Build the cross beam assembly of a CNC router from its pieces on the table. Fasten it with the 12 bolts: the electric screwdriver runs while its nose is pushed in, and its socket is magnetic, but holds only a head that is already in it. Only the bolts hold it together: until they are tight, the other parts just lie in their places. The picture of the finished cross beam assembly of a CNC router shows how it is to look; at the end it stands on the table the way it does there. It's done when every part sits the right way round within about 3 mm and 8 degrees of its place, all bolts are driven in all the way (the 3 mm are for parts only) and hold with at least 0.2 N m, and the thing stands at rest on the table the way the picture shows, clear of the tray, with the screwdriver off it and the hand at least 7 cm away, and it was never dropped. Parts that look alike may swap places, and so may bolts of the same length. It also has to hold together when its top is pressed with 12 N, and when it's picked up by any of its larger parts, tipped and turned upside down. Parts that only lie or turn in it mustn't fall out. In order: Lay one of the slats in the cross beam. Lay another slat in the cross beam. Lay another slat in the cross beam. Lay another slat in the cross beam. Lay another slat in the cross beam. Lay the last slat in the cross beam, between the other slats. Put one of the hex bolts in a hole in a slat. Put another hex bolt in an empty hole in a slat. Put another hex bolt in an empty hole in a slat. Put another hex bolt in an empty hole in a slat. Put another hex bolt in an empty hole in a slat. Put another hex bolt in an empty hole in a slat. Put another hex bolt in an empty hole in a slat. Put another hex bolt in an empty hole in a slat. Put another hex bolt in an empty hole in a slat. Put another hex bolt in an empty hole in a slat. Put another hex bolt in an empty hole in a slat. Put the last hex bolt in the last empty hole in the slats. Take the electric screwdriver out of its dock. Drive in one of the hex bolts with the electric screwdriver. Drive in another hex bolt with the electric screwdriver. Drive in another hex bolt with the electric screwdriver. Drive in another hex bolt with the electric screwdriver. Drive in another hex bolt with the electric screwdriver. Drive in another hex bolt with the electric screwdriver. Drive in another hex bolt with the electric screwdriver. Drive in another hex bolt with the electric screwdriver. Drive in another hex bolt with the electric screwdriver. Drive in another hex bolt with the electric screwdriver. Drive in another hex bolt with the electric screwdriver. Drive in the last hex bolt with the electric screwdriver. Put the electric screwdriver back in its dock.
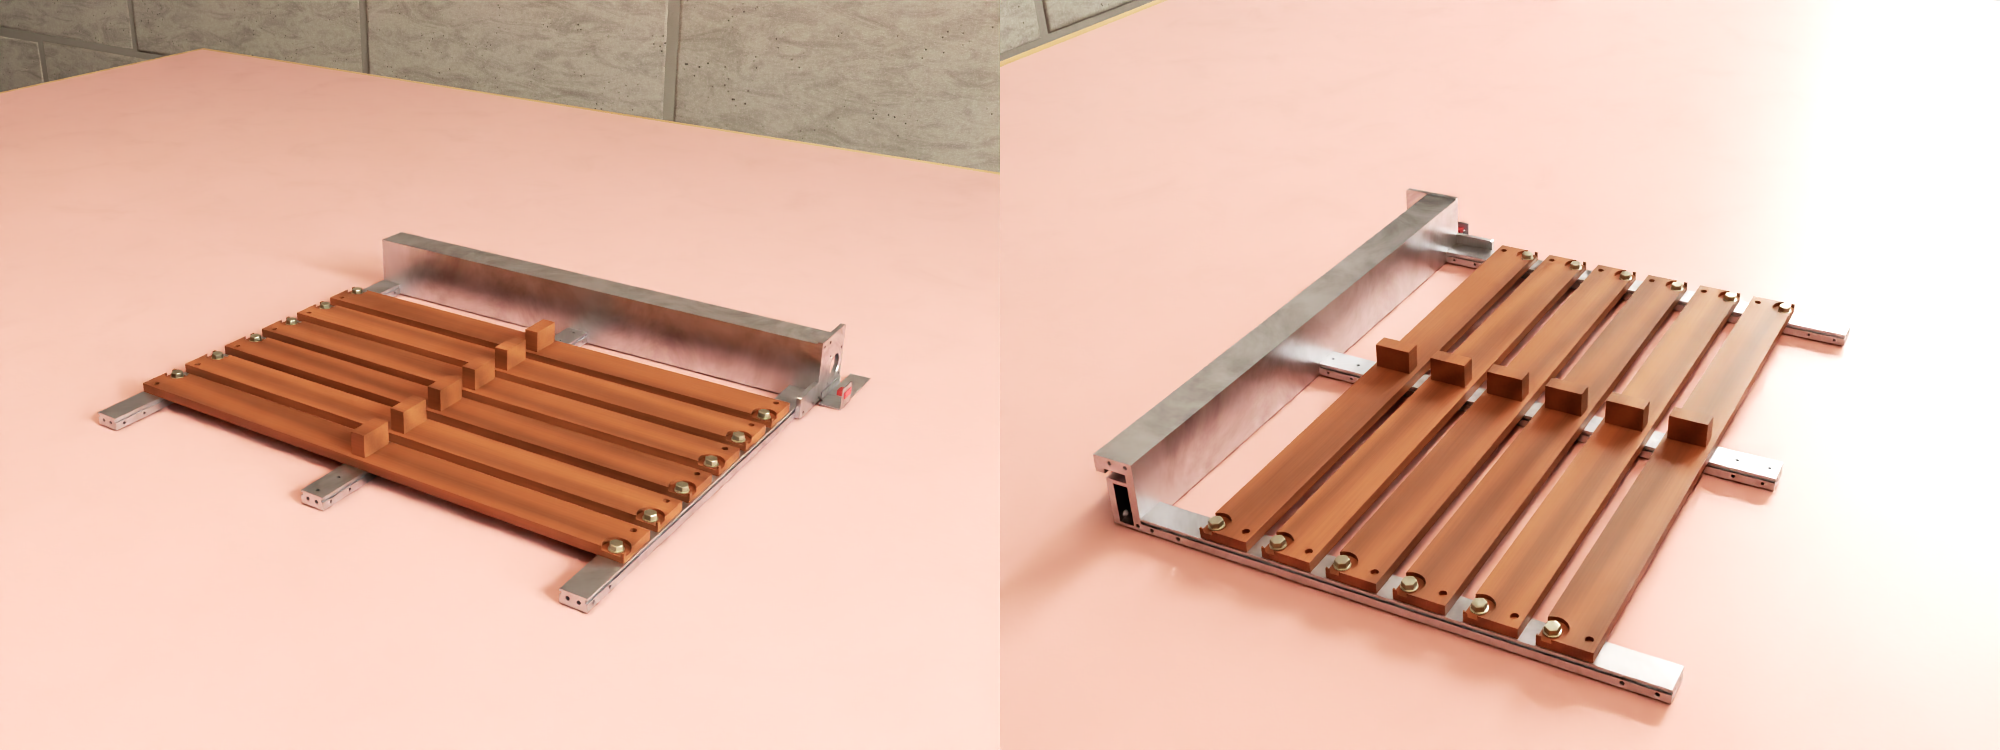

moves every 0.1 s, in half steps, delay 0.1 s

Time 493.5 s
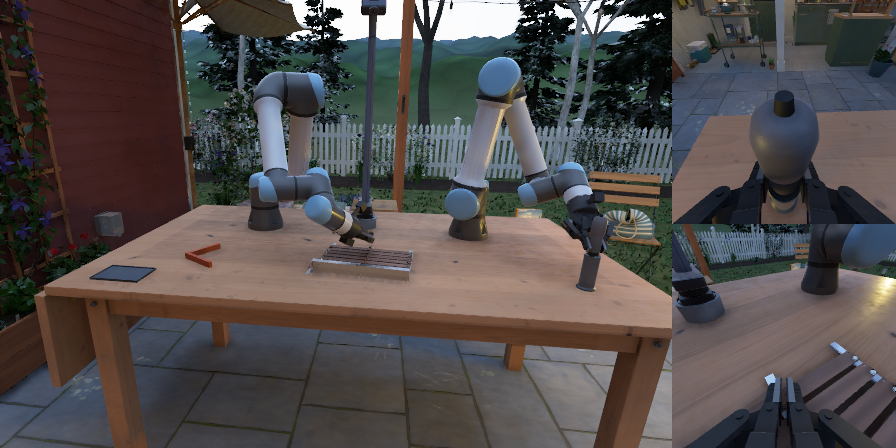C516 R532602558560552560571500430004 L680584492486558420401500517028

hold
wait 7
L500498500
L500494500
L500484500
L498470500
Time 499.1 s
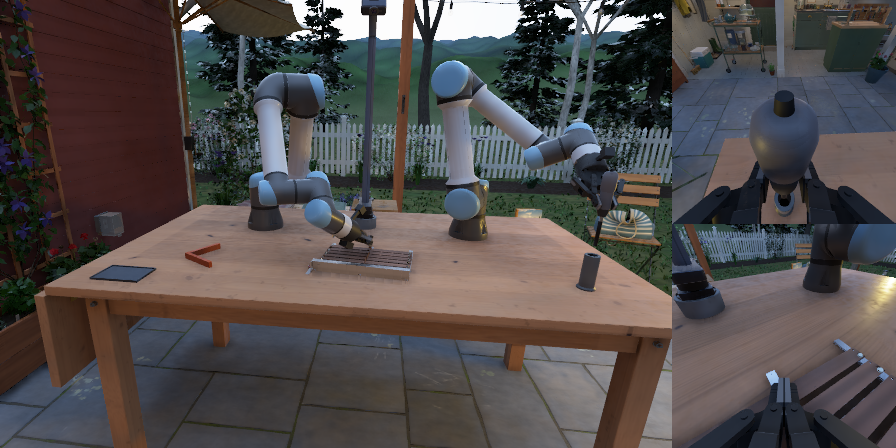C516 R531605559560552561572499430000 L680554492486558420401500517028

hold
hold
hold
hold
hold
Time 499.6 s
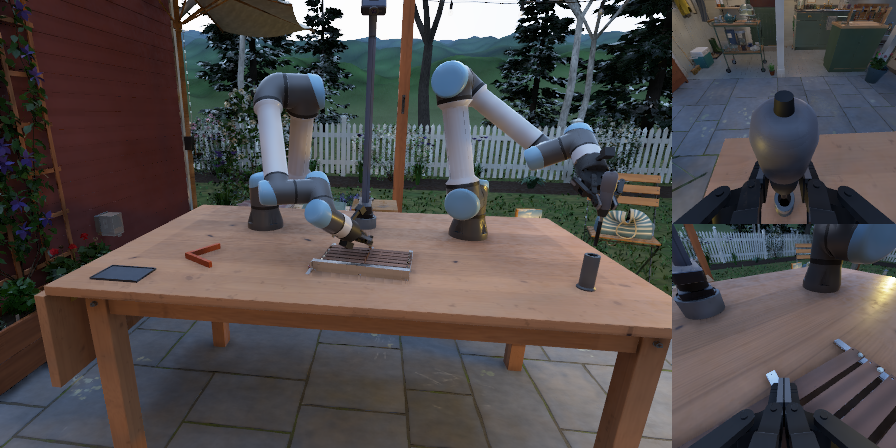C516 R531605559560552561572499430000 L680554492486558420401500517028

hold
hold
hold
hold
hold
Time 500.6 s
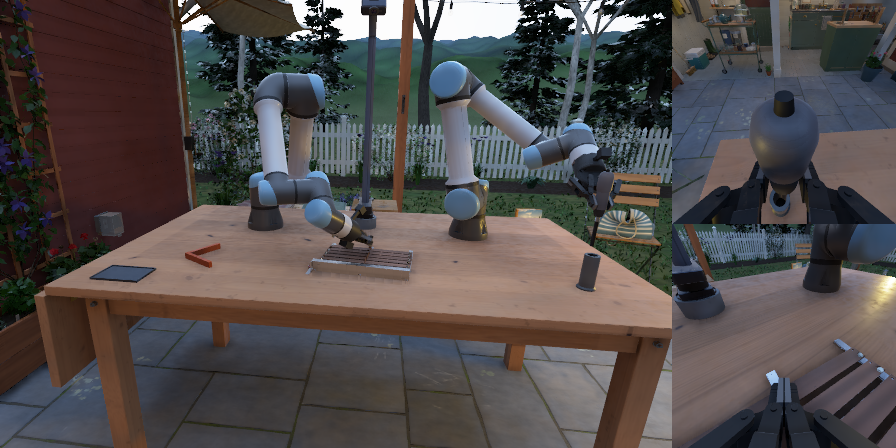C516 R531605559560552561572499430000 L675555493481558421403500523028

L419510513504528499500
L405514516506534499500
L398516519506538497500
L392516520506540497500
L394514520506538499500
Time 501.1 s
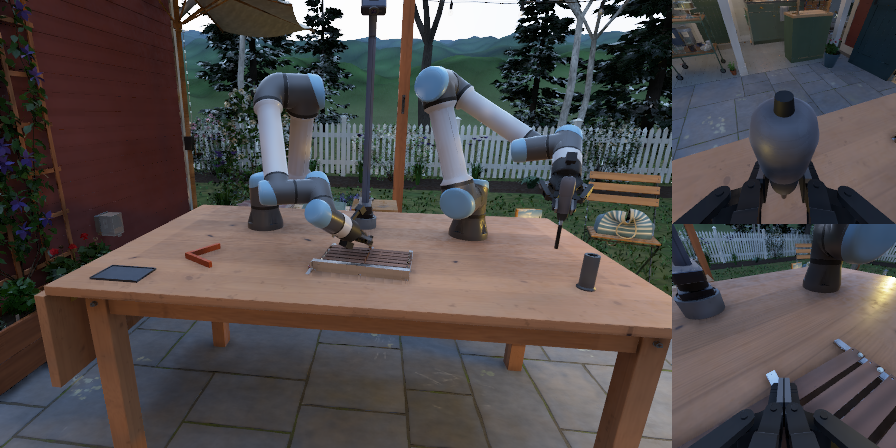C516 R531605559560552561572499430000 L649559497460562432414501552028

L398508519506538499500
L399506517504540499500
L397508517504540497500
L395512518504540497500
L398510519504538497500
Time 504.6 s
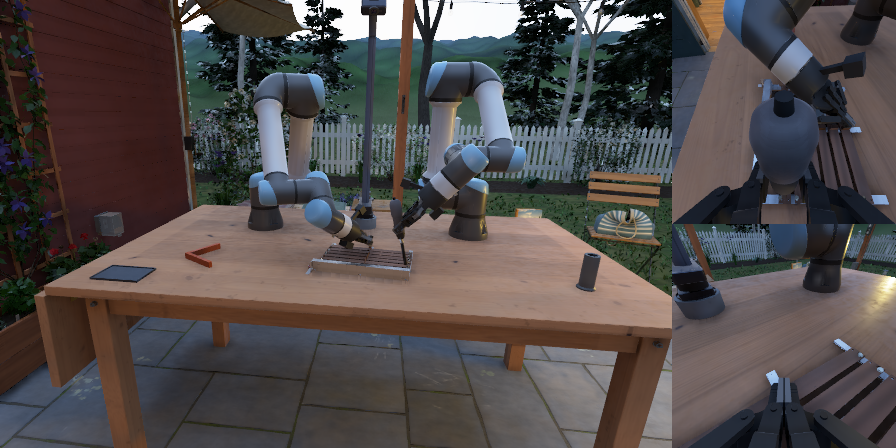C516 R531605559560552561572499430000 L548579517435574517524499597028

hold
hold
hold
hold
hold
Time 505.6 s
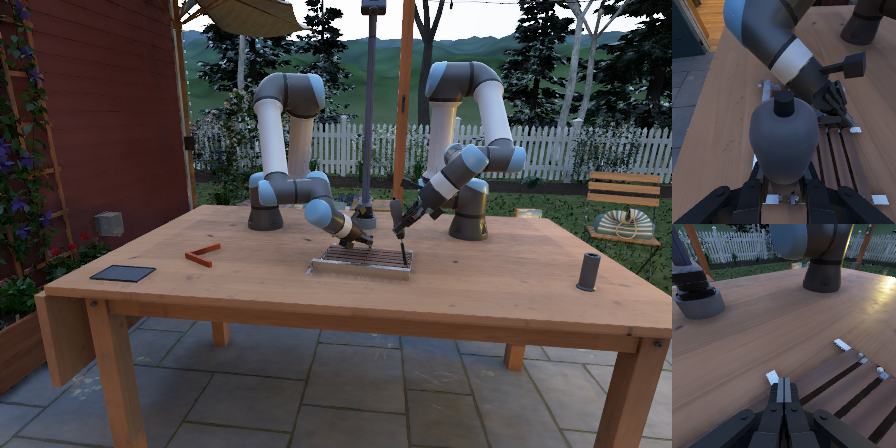C516 R531605559560552561572499430000 L548579517435574517524499597028

hold
L500500500
L502502498
L501502496
L503506493
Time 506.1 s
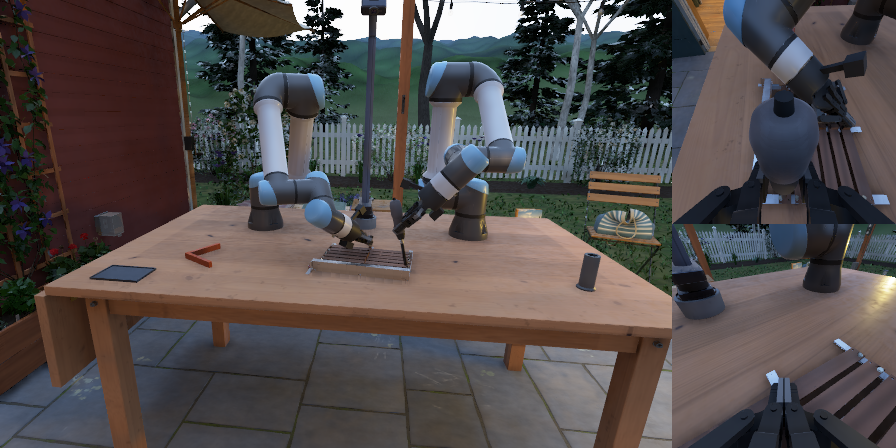C516 R531605559560552561572499430000 L548580517435574517524499597028

L503508493
L501510494
L501508496
L502506498
L500504498
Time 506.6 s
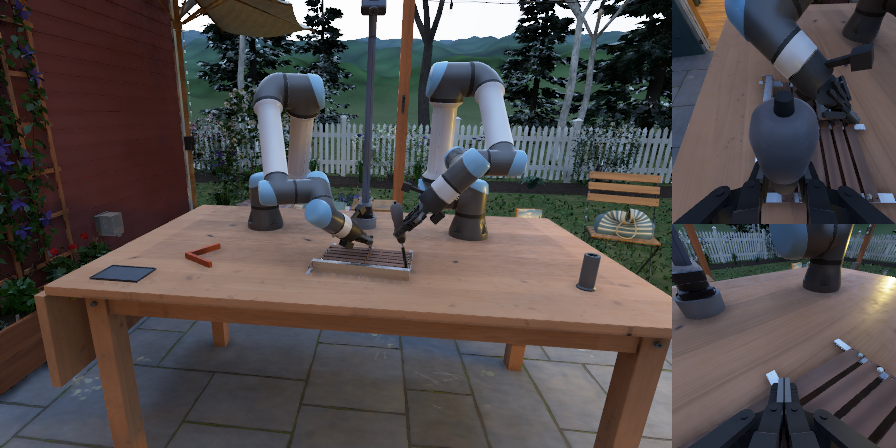C516 R531605559560552561572499430000 L548582516435574517524499597028

hold
L500502498
L502502498501500504500
L504500499501500506500
L510500500502500512500
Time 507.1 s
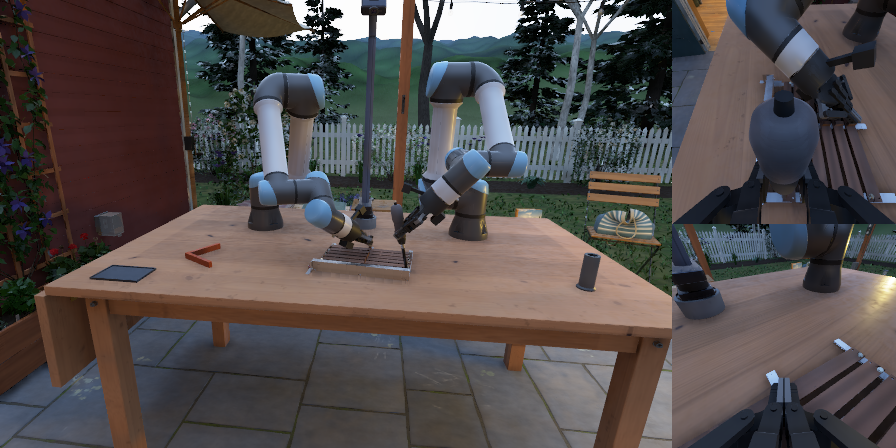C516 R531605559560552561572499430000 L549582515434573517524499597028

L518498497503500518500
L522498496506500521500
L524498498506500521500
L522500498505502517500
L516500499504502511500
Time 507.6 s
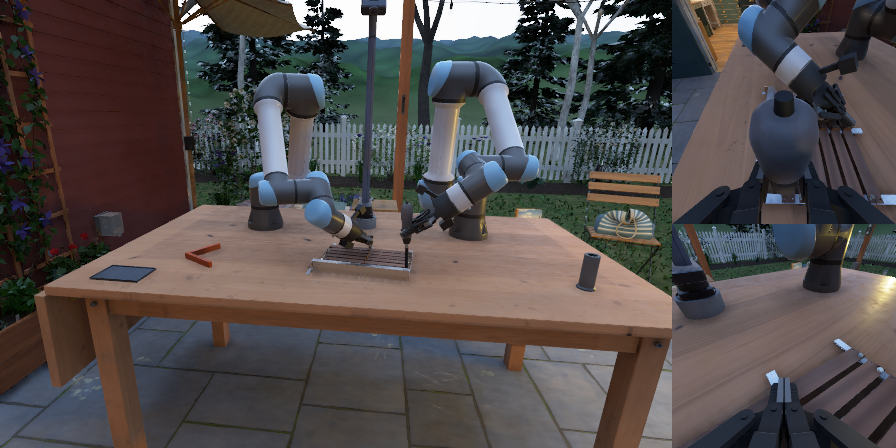C516 R531605559560552561572499430000 L554582514422560520524500597028

L508500499503500506500
hold
hold
hold
hold
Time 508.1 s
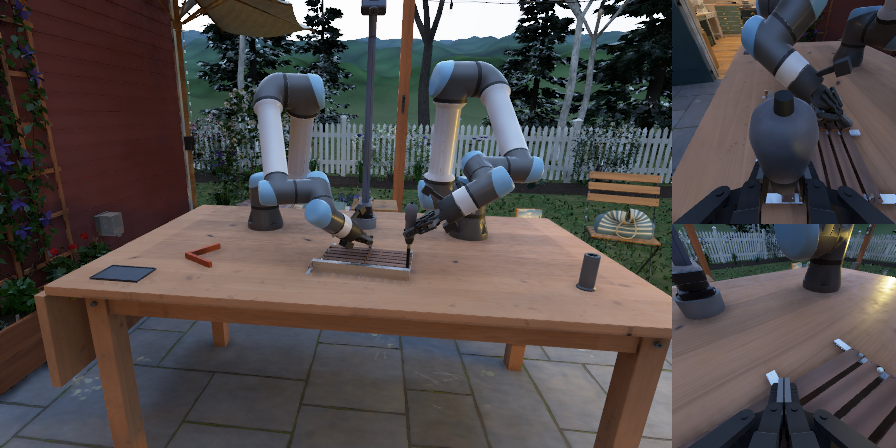C516 R531605559560552561572499430000 L555582514420557520524500597028

hold
hold
hold
L502502502
L504504501
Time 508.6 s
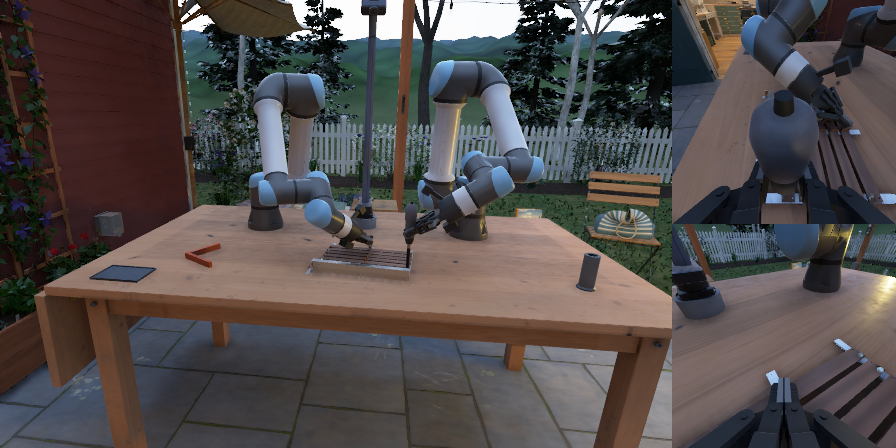C516 R531605559560552561572499430000 L555582514421557520524500597028

hold
L500504500
L500504500
L500506502
hold
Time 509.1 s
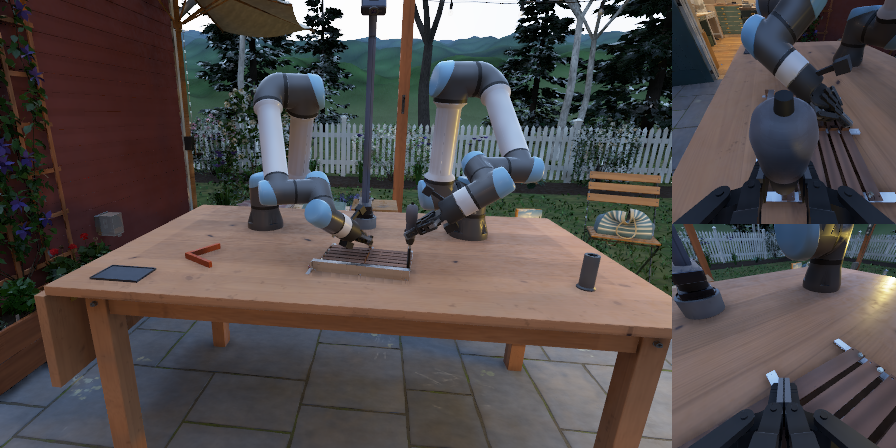C516 R531605559560552561572499430000 L556582514420557520524500597028

hold
hold
hold
hold
L500506502
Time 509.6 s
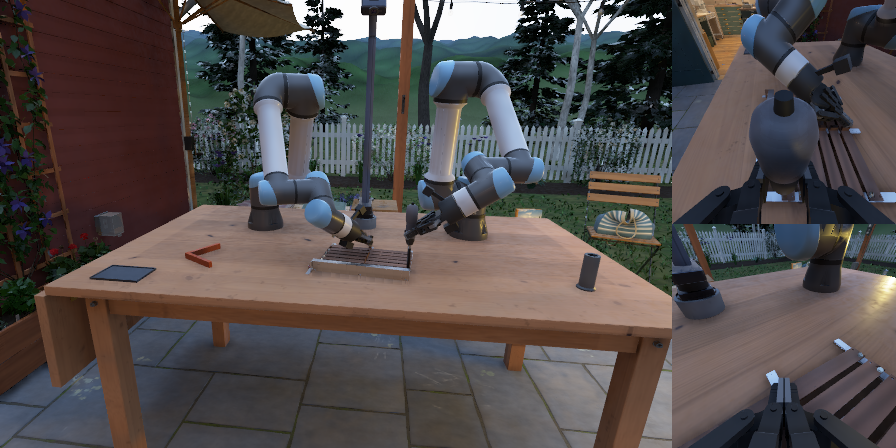C516 R531605559560552561572499430000 L556582514420557520524501597028

hold
hold
hold
hold
L500506500
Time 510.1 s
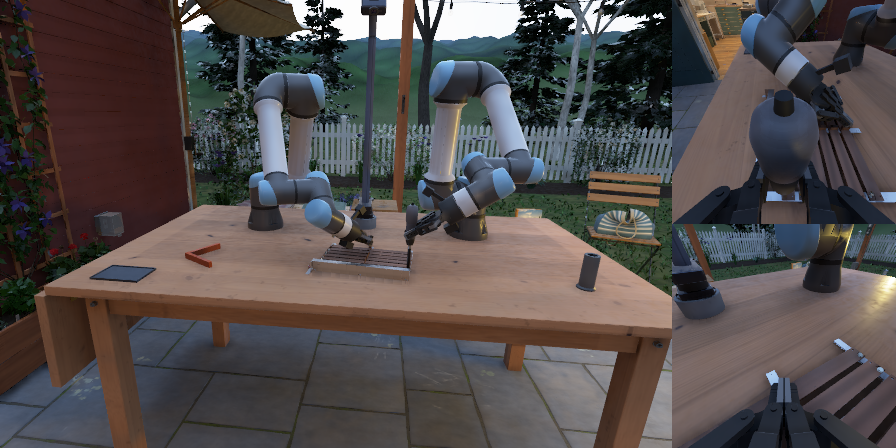C516 R531605559560552561572499430000 L556582514420557520524501597028

hold
hold
hold
hold
hold
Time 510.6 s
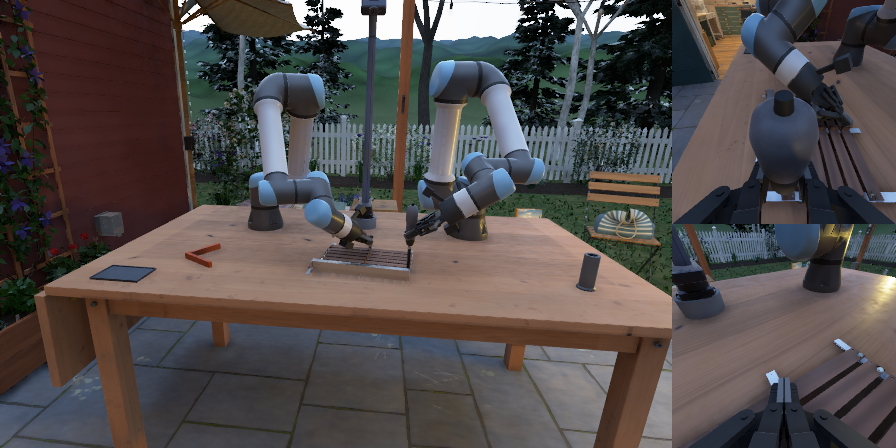C516 R531605559560552561572499430000 L556583514420557520524500597028

L500506502
hold
L500504502
hold
hold
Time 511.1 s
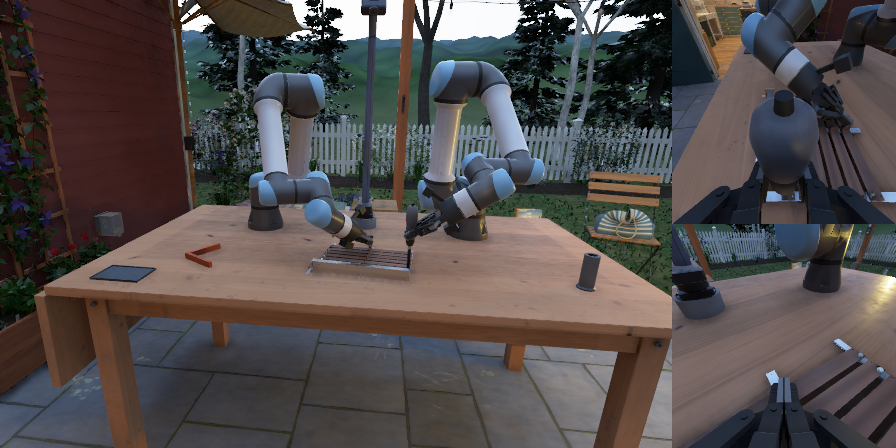C516 R531605559560552561572499430000 L556583514420557520524500597028

hold
L500506502
hold
hold
hold
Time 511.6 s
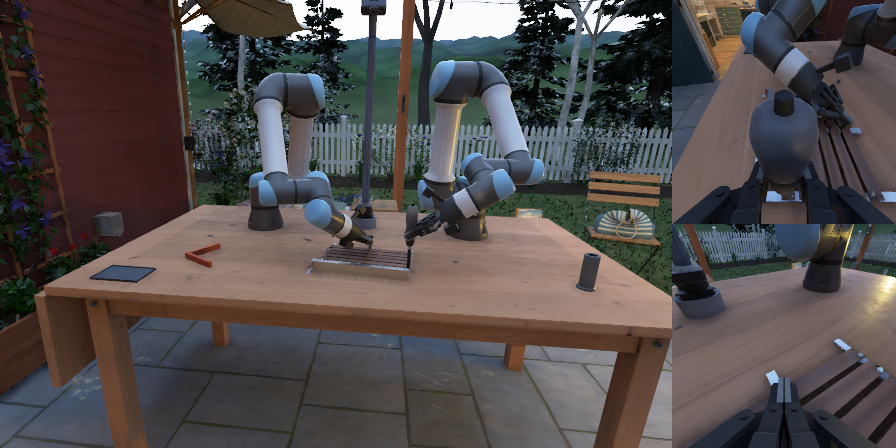C516 R531605559560552561572499430000 L556583514420557520524501597028

hold
hold
hold
L498506502
hold
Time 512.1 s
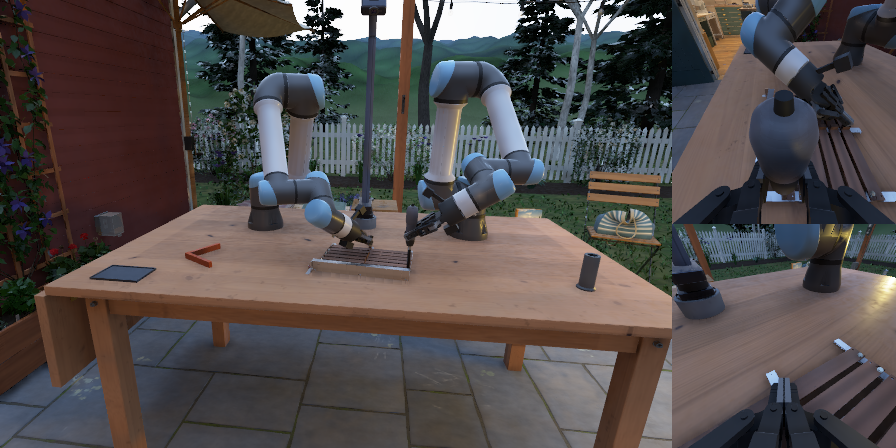C516 R531605559560552561572499430000 L556583514420557520524500597028

L500504502
hold
hold
hold
L500506500
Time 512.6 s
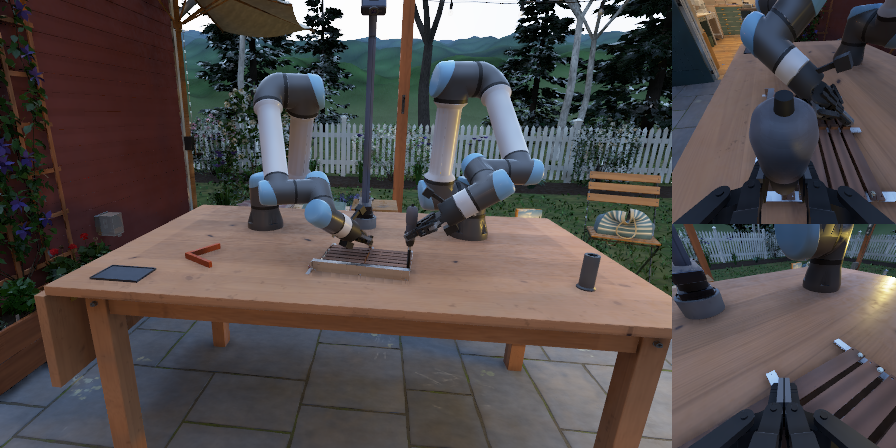C516 R531605559560552561572499430000 L556583514420557519524500597028

L500506502
hold
hold
R498508502
hold
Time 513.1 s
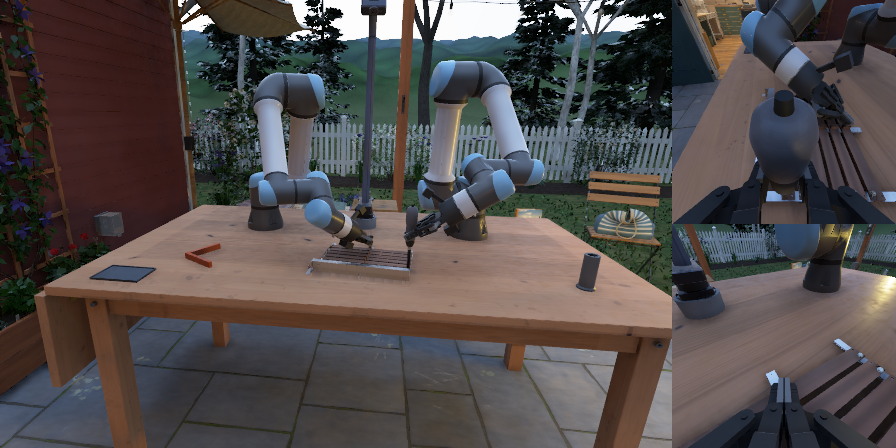C516 R531605559560552561572499430000 L556584514420557520524500597028

hold
R500506502
hold
hold
hold
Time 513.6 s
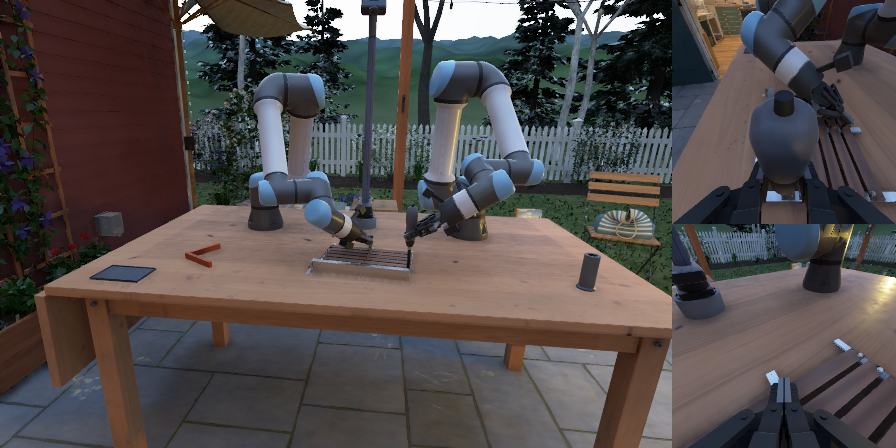C516 R531605559560552561572499430000 L556584514420557520524500597028

hold
hold
hold
hold
hold
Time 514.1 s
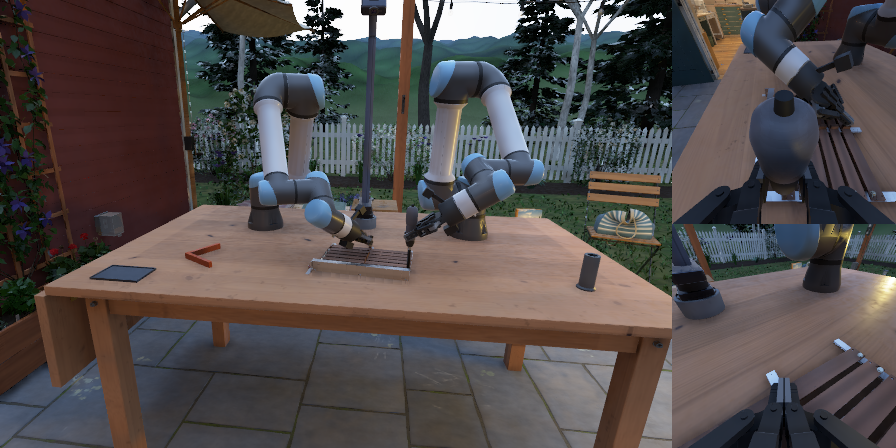C516 R531605559560552561572499430000 L556584514420557520524500597028

hold
hold
hold
hold
hold
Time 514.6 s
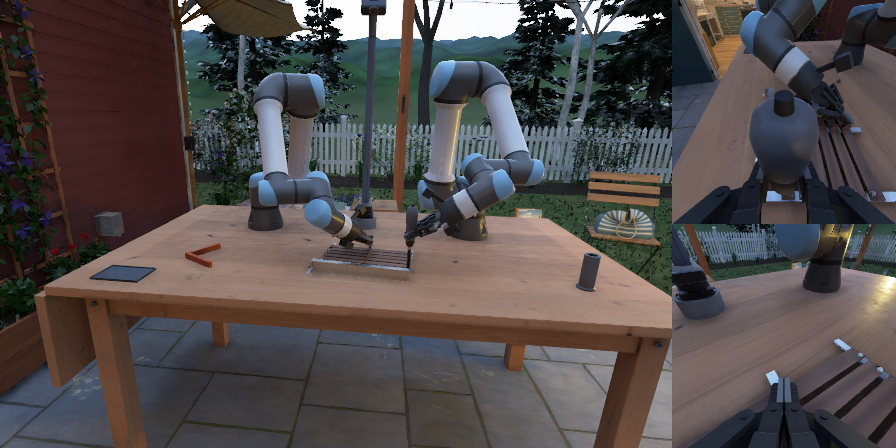C516 R531605559560552561572499430000 L556584514420557520524500597028

hold
hold
hold
hold
hold
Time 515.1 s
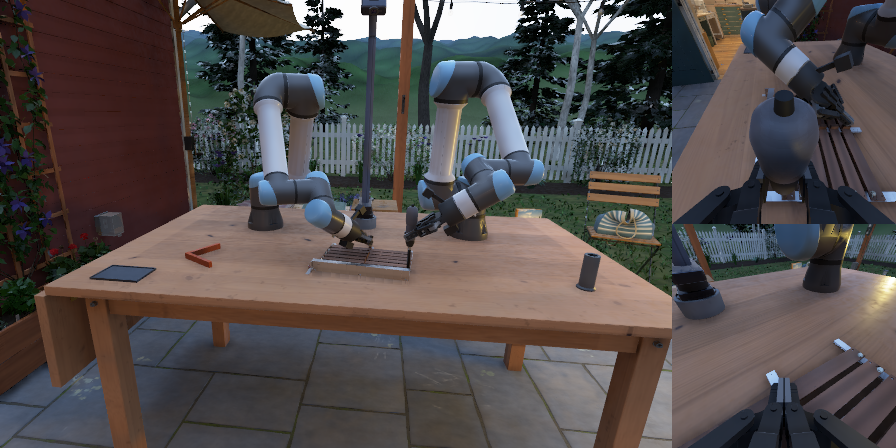C516 R531605559560552561572499430000 L556584514420557520524500597028

hold
hold
hold
hold
hold
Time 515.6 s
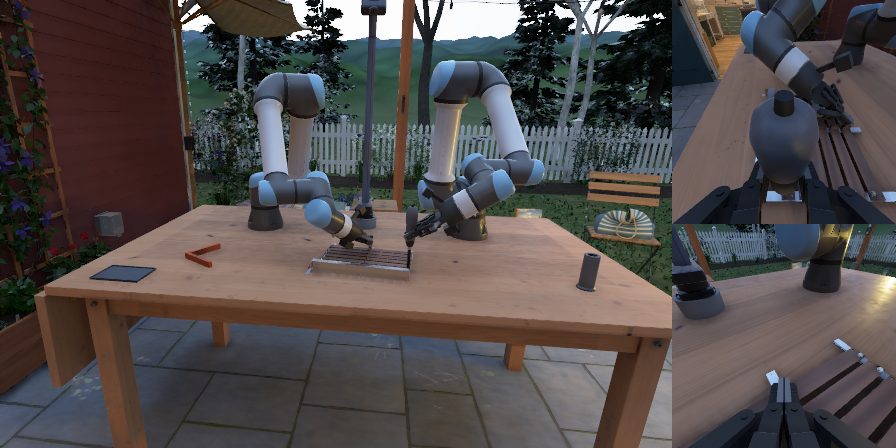C516 R531605559560552561572499430000 L556584514420557520524500597028

hold
hold
hold
hold
hold
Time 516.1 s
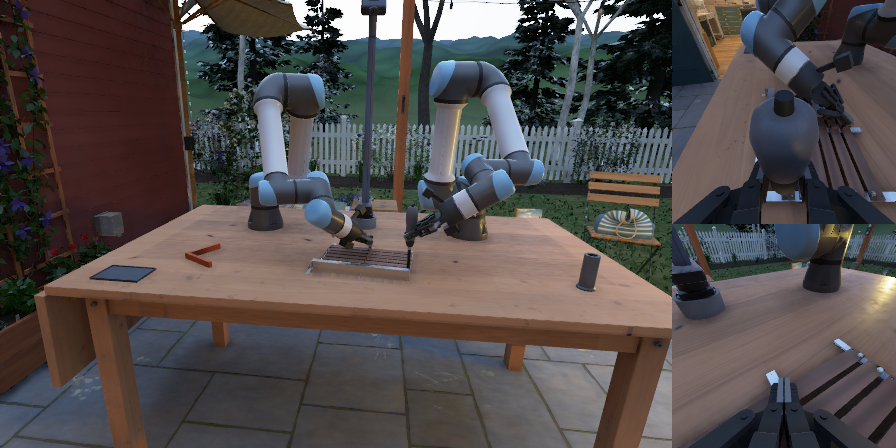C516 R531605559560552561572499430000 L556584514420557520524500597028

hold
hold
hold
hold
hold
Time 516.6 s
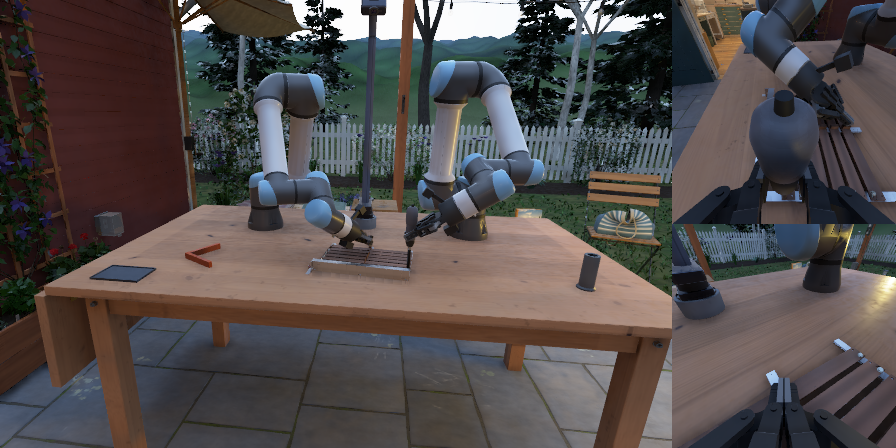C516 R531605559560552561572499430000 L556584514420557520524500597028

hold
hold
hold
hold
hold
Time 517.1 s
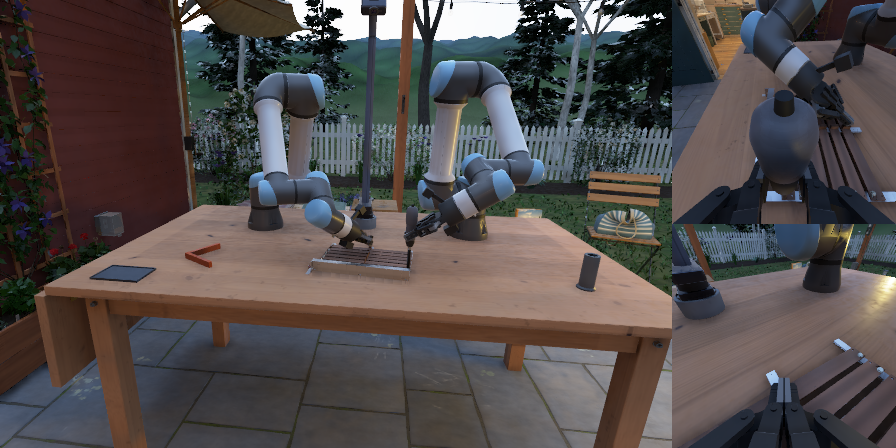C516 R531605559560552561572499430000 L556584514420557520524500597028

hold
hold
hold
hold
hold
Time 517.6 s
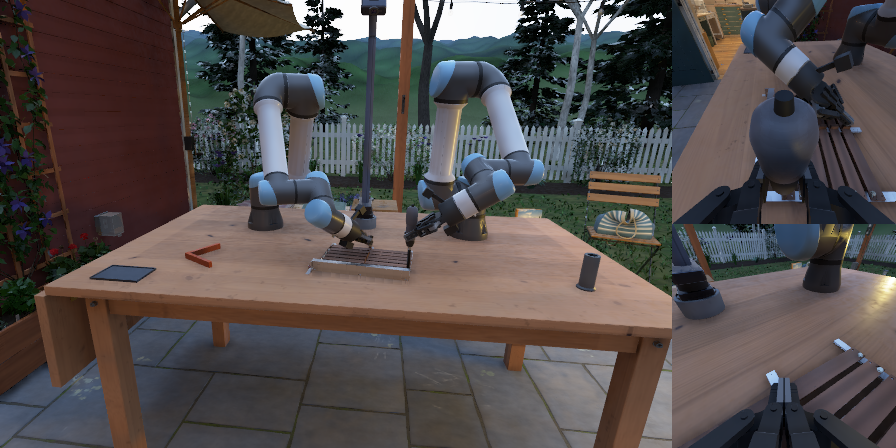C516 R531605559560552561572499430000 L556584514420557520524500597028

hold
L500500502
L498494502
L500490502
L500486502
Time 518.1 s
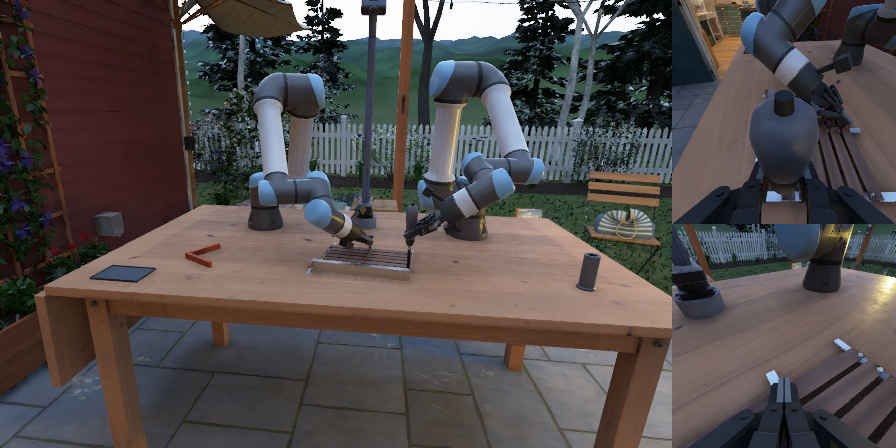C516 R531605559560552561572499430000 L556583514421557520524501597028

L498482502502500498500
L495486505499502496500
L491492516498502490500
L486494525497500484500
L481496530494498481500
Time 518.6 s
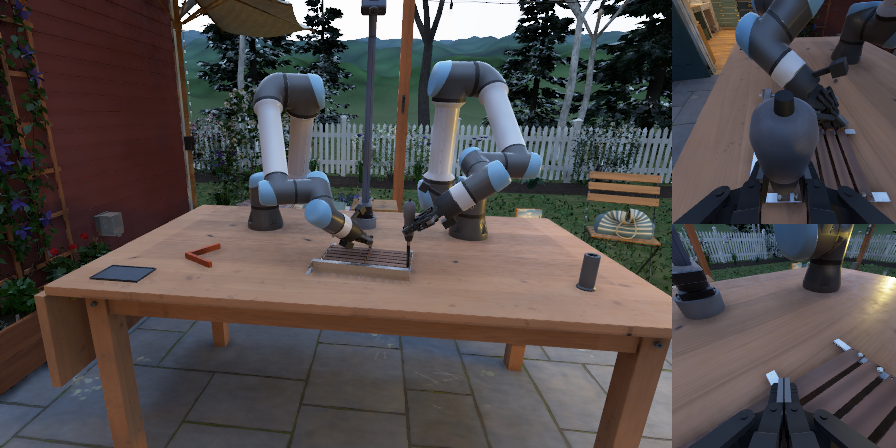C516 R531605559560552561572499430000 L554580518425563520525499597028

L479496530494498479500
L482496526495500483500
L489496518496500489500
L494498511
hold
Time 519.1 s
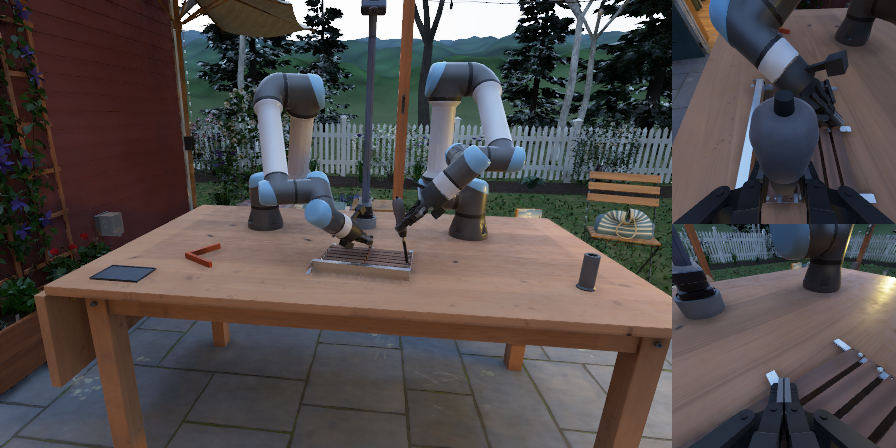C516 R531605559560552561572499430000 L550579524434573516524500597028

hold
hold
hold
hold
hold
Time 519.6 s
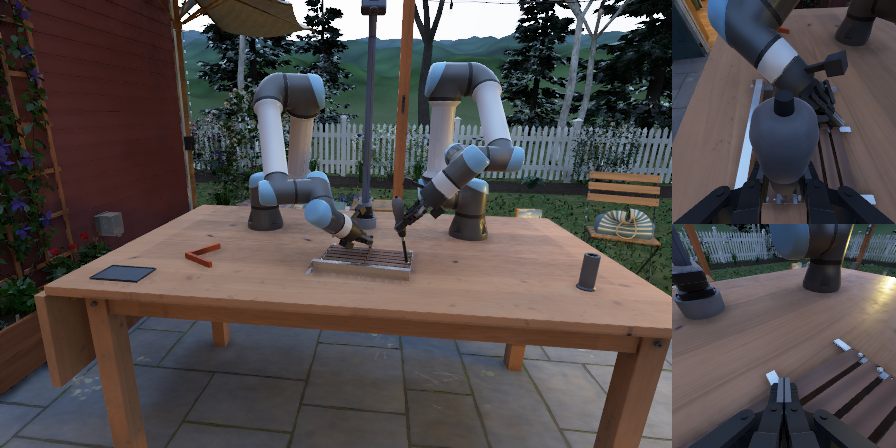C516 R531605559560552561572499430000 L550580524434573517524500597028

hold
hold
hold
hold
hold
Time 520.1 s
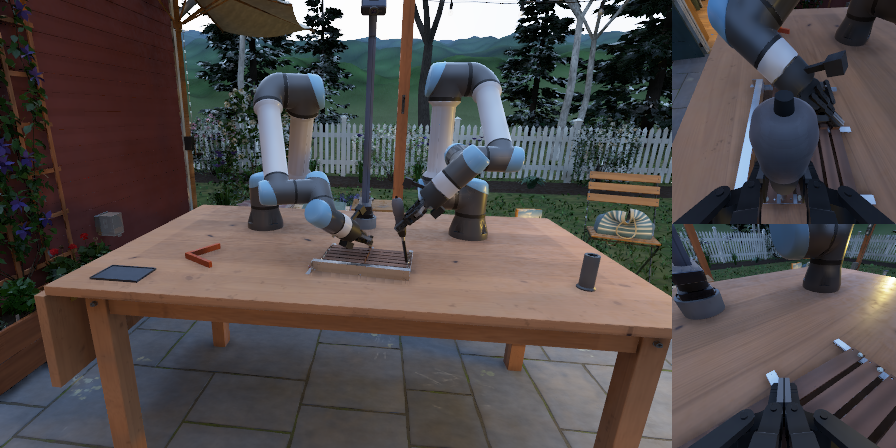C516 R531605559560552561572499430000 L550580524434573517524500597028

hold
hold
L502502498
L502504498
L502506498
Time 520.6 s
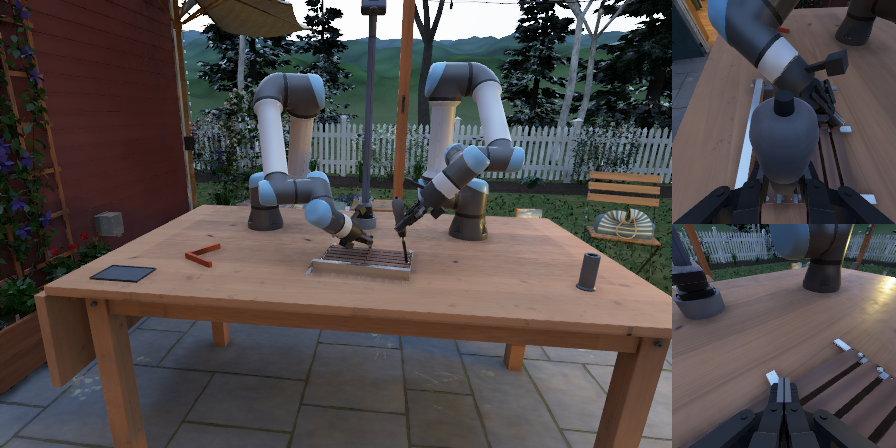C516 R531605559560552561572499430000 L550580523434573517524500597028

L504508497
L504510497
L502506500
L500504500
L500504498
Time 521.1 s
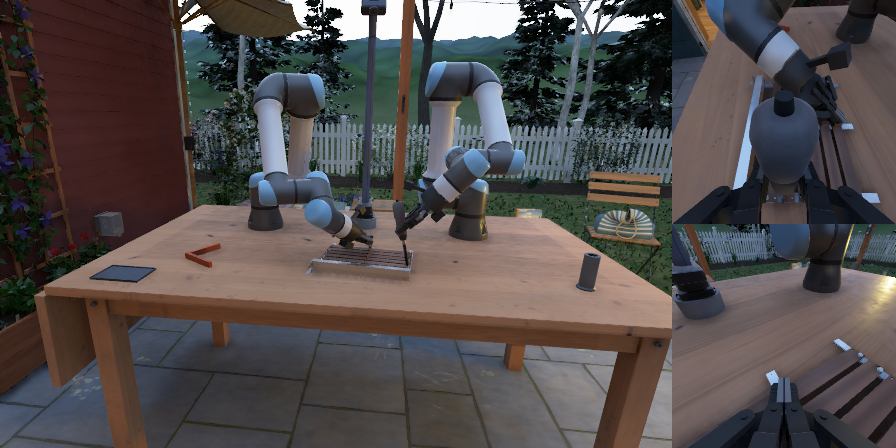C516 R531605559560552561572499430000 L551582523434573517524500597028

hold
L504500497501500504500
L510498498502500510500
L518498497503502516500
L522498496504502520500
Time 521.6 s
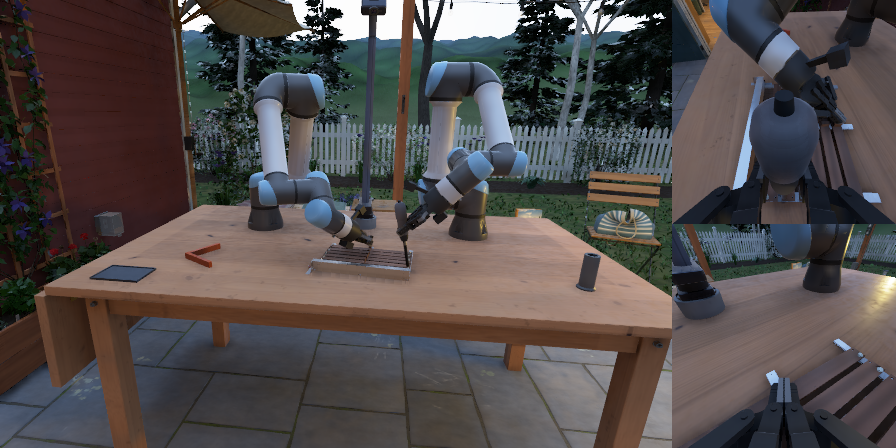C516 R531605559560552561572499430000 L553582522430569518525500597028

L526496495506500521500
L522498496504500520500
L515498495505500513500
L509498496503500507500
hold
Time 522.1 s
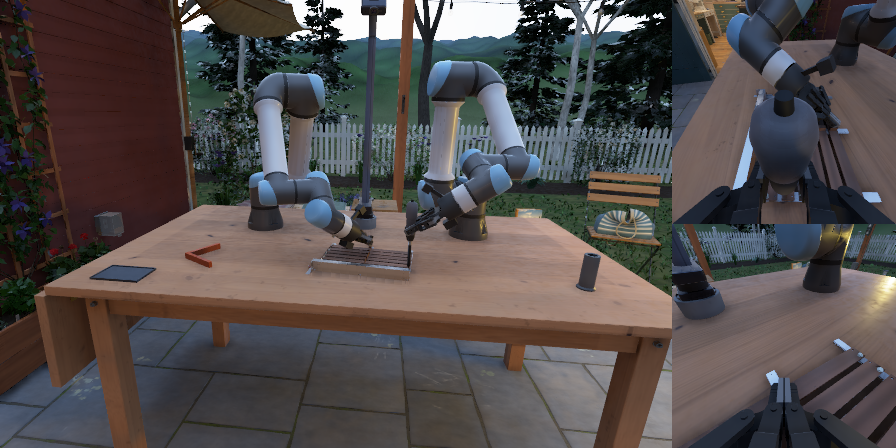C516 R531605559560552561572499430000 L558582521420557520524500597028

hold
hold
hold
hold
hold
